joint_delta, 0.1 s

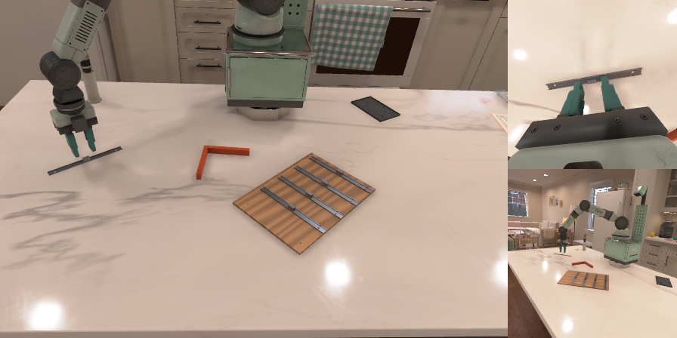R joints 58 65 3 79 -5 37 -90, 318 -503 41, 0 0 -100, -61 79 0, 34. Camera 1155 -93 649, -78 5 -62, 3 100 4

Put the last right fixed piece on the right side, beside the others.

R498516499490499492502500
